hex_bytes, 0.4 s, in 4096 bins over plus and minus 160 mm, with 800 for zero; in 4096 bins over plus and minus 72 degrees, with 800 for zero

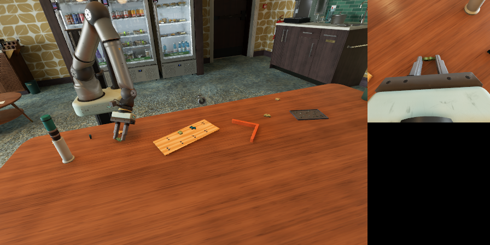R -351 498 708, -22 74 -64, -95 0 32, 34. Base. Camera 522, -4 53 85, 100 8 0

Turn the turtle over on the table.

87F8077E97EC57B7F5B51800800800
